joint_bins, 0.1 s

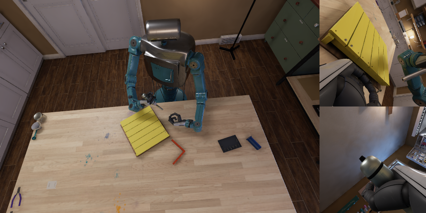R joints 48 4 -45 72 153 -77 -10, 391 61 286, -86 32 39, 48 75 46, 0, tips 35 63 103, 20 37 69, 5 36 68. L joints 20 23 9 85 99 -100 32, 414 202 93, -52 -85 9, -72 49 49, 0, tips 18 -40 106, 19 -53 107, 7 -45 63. Torso joints 235. Base. Camera 850 386 1157, -38 -25 -89, -44 90 -6

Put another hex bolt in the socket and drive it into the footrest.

127 127 127 125 128 126 126 0 128 128 128 128 128 128 128 128 128 133 125 118 121 134 128 118 0 128 128 128 128 128 128 128 128 128 129 128 128 128
